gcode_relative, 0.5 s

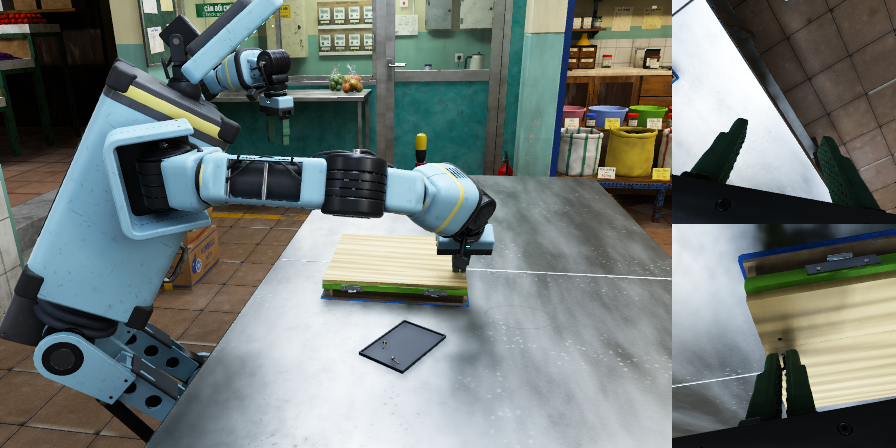R 650 -266 63, 22 48 -85, -91 41 0, 6. L 399 302 267, 0 0 -100, -28 96 0, 66. Base. Camera 37 -1216 563, 31 89 -34, 94 -34 -3

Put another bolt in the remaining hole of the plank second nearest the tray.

T1 G91 G1 X0.2 Y-0.2 Z-3.1 A0.0 B0.0 C0.0 S0.0
